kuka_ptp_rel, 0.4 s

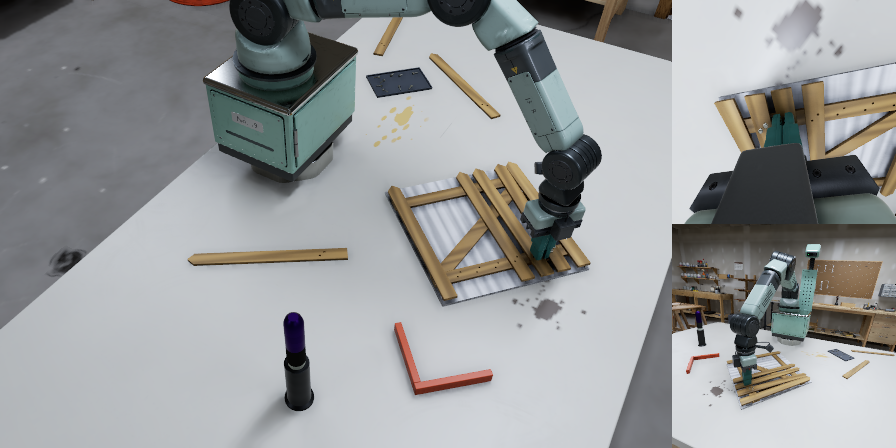R joints -8 68 -14 72 21 42 30, 588 -21 38, 0 1 -100, -67 -74 -1, 5. Camera 681 -920 958, -36 59 -72, 85 52 0

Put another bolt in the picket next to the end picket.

PTP_REL {A1 -0.16, A2 -0.01, A3 -0.12, A4 -0.13, A5 -0.17, A6 0.13, A7 0.08}
GRIP(10.8)
